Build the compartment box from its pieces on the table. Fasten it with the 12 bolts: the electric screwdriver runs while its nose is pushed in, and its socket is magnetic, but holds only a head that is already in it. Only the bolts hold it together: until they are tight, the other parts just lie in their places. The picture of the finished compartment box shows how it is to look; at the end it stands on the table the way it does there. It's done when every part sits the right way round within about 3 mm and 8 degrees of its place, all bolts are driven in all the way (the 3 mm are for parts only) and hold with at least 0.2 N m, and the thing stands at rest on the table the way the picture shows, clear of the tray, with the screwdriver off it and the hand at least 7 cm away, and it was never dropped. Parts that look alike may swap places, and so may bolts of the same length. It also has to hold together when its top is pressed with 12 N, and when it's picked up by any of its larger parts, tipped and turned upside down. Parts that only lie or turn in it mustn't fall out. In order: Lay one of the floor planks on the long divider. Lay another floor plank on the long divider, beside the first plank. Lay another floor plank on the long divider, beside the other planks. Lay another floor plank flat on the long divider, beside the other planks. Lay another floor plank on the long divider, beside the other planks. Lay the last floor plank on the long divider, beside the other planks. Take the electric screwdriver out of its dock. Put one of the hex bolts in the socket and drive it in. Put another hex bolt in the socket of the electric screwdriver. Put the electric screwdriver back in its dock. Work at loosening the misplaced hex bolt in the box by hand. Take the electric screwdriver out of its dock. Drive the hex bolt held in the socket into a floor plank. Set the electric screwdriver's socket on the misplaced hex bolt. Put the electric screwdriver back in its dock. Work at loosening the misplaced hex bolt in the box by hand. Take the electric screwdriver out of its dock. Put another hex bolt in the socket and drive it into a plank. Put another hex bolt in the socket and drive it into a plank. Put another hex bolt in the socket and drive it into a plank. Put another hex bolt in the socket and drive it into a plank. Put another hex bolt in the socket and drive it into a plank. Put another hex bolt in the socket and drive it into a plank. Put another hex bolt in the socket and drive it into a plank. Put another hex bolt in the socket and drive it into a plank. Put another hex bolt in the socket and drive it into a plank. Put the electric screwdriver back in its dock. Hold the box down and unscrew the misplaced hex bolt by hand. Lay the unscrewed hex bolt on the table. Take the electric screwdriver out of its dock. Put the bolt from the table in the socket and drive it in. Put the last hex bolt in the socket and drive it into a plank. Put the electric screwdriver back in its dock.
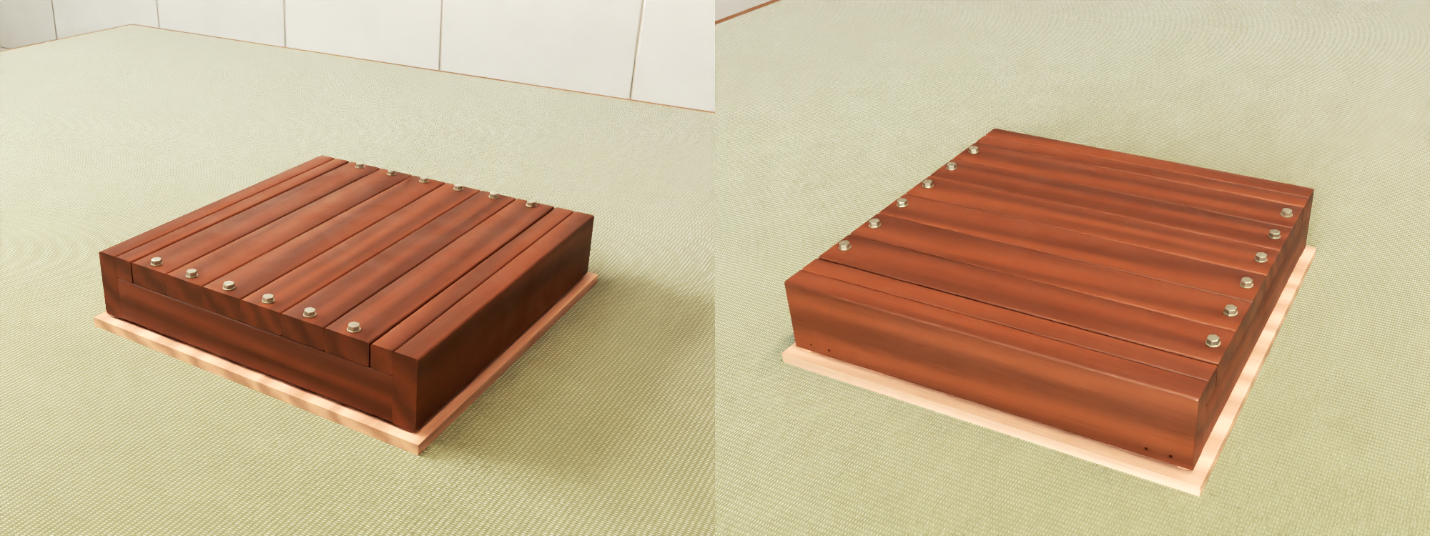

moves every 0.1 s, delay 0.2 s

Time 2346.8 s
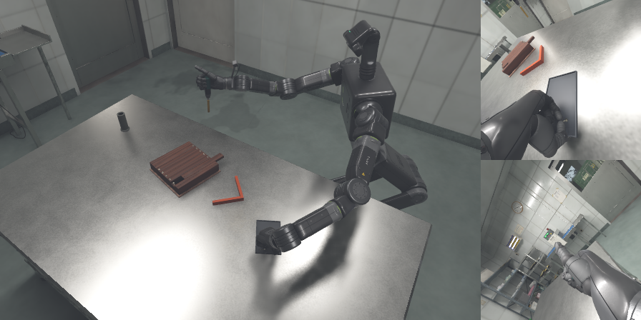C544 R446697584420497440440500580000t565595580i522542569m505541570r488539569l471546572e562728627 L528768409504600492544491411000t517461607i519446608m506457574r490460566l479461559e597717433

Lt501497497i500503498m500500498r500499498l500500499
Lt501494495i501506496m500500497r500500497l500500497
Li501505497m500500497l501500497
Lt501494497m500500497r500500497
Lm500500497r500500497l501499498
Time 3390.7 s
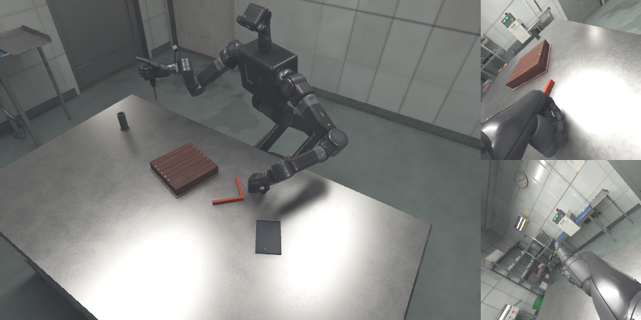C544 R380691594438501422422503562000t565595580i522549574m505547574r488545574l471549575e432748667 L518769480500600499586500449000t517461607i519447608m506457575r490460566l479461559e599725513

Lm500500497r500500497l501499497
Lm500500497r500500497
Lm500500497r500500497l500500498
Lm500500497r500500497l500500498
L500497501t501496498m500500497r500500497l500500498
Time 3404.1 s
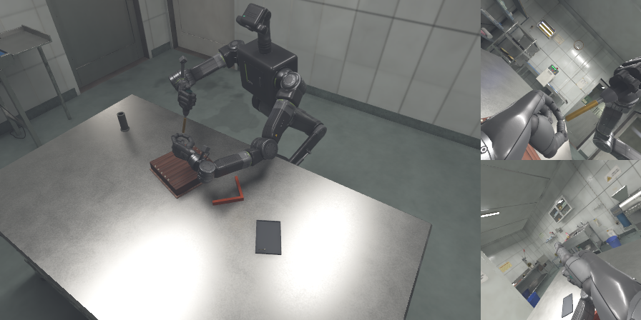C544 R460677517585510449452478415000t565595580i522549574m505547574r488545573l471549575e425717630 L436721518492496600596525509000t518461606i519448607m507455564r490457557l478458552e526739519

L500502501
L499504501
L499507500
L498508500
L498509500
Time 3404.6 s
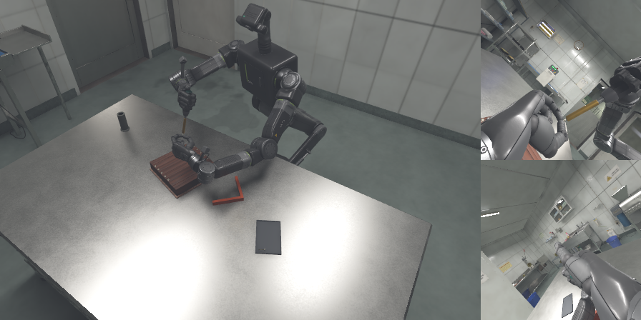C544 R460678517586510449452478415000t565595580i522549574m505547574r488545573l471549575e425717630 L436722518492496600596525509000t518461606i519448607m507455564r490457557l478458552e526739519

L499508501
L499505501t500497499i500502500
L500503501
hold
Lt500496499i500503499
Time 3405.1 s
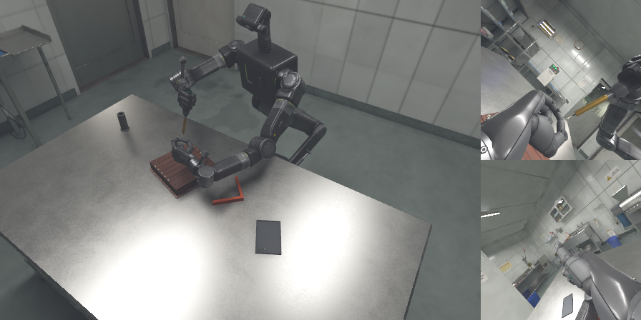C544 R460677517586510449452478415000t565595580i522549574m505547574r488545573l471548575e425717630 L435727518492496600596525509000t518460606i519449607m507455564r490457557l478458552e524739520

L500498502t500496498
hold
Lt500496498
Li501503498
hold
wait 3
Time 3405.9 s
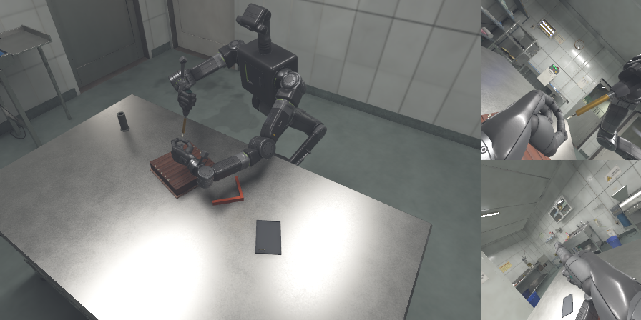C544 R460677517585510449452478415000t565595580i522549574m505547574r488545573l471548575e425717630 L435727518492496600596525509000t518459606i520449607m507455564r490457557l478458552e524739520

hold
hold
hold
hold
hold
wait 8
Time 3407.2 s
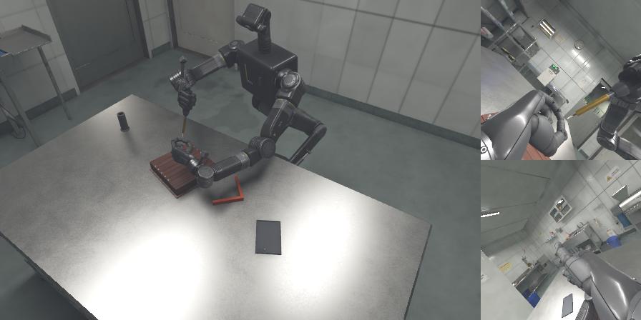C544 R460677517585510449452478415000t565595580i522549574m505547574r488545573l471548575e425717630 L435727518492496600596525509000t518459606i520449607m507455564r490457557l478458552e524739520

hold
hold
hold
hold
hold
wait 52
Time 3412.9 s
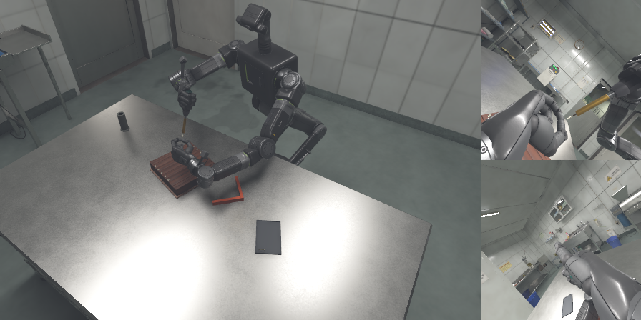C544 R460677517585510449452478415000t565595580i522549574m505547574r488545573l471548575e425717630 L435727518492496600596525509000t518459606i520449607m507455564r490457557l478458552e524739520

hold
hold
hold
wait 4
L503497501498499500500t500497498r500501500
L507494499495498499500t500501499i500498500m500501503r500501502l501500501
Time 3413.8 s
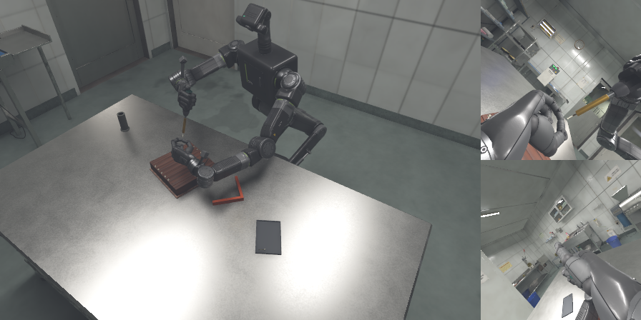C544 R460677517585510449452478415000t565595580i522549574m505547574r488545573l471548575e425717630 L435727518492496600596525509000t518459606i520449607m507455564r490457557l478458552e524739520

L511492496491496498500t500506501i499492500m500500506r500503504l501502505
L515490495487494497500t500508501i499489501m500500506r500501505l501503505
L518488495485493497500t500507501i498492501m499500506l500501505
L519486494484493497500m499501505r500500502l500500504
R502500501e499498500 L520487494483493496500i499499500m500501503r500500502l500500502
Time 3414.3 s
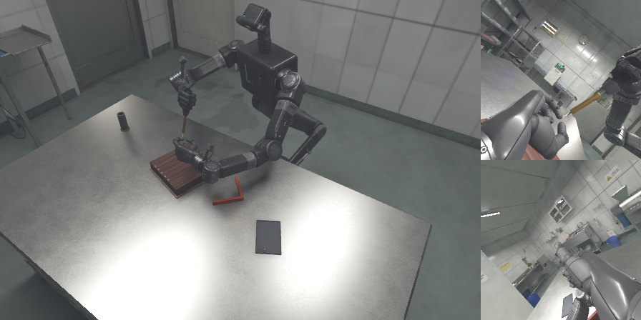C544 R460677517586510449452478415000t565595580i522549574m505547574r488545573l471548575e425717630 L440725515485511598597523512003t518465607i519441608m507455571r490459562l479461557e531740517

R505504499501500499500 L520486495482492496500r500500502
R508507496502501498500 L520486495483492497500r500500502
R511509495503501498500 L520486496483493497500r500500502e529485486
R512511495503501497500 L520486495483493496500
R513512495503501497500 L520486496483492496500
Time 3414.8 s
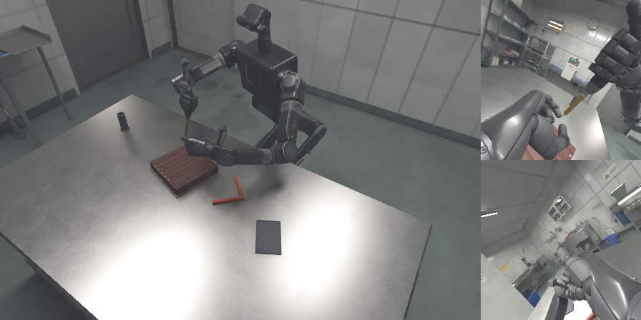C544 R463680516585509449451481415000t565595580i522549574m505547574r488545573l471548575e425717630 L449719511474541588596521519006t518468607i518438608m506457574r490459565l479461559e547737510

R513514493503502496500 L519486496483492497500
R514514492503502496500 L519486496482493497500
R516515492504501496500 L519486495482493496500t500500499
R516516493504501496500 L519486496483492496500
R515516493504502496500 L518486496483492497500
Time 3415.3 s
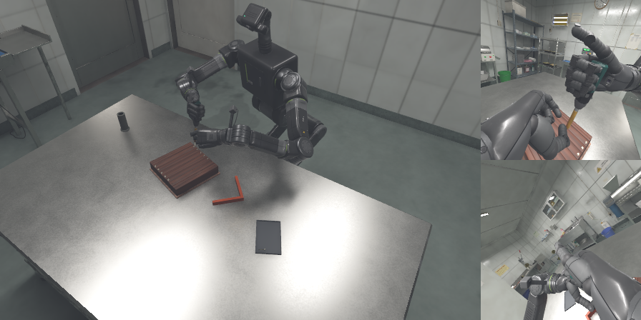C544 R469687511585506447448489415000t565595580i522549574m505547574r488545573l471548575e427719628 L459714508467567566594522525006t518468607i518438608m506457574r490459566l479461559e561728504

R513516493504502496500 L518486497482493497500
R511515494503501497500 L518487497482493496500
R510515495502501498500e507508495 L519487497483492496500
R508515496502501498500 L519487497483492496500
R507515496503501498500r500500497 L519485497483493497500
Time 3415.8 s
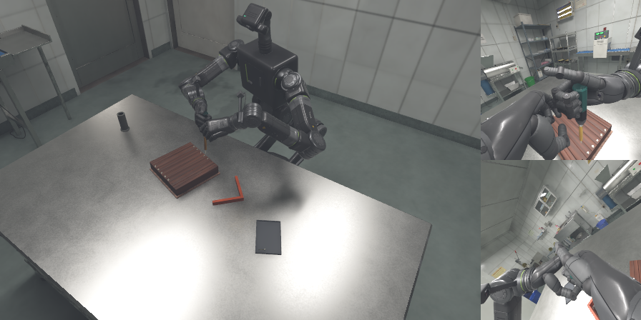C544 R476696507584503446446498416000t565595580i522549574m505547574r488545573l471548575e432725624 L469708504465586538592524531006t518468606i518438608m506457574r490459566l479461559e571718501

R507513497m500500497l500499499 L518487498482493496500i500501499
R503515498502501499500m501500497 L518485498482493497500
R502509500 L517488497483493497500
R501506501 L515490498486494497500
R501504501 L512492499489495497500
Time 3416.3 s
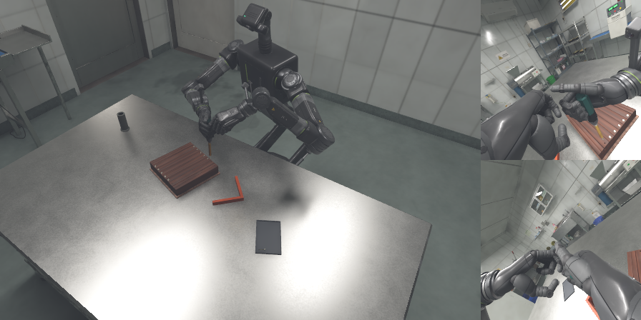C544 R479704505583502444444502417000t565595580i522549574m505546573r488545573l471548574e435729623 L479702500468595505589528536006t518468606i518438608m506457574r490459566l479461559e579710500

R501502502 L508494499492496498500
R500501502 L505496500494498499500
R500500502
hold
hold
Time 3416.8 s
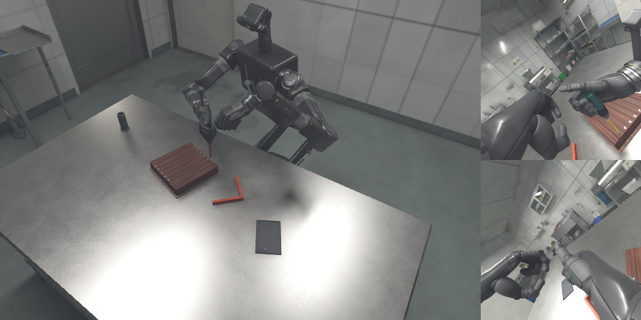C544 R479706505583502444444502417000t565595580i522549574m505546573r488545573l471548574e436731624 L484699498472595487587531537006t518468606i518438608m506457574r490459566l479461559e581707500

hold
hold
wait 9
R501500502
R501501502
R501502502
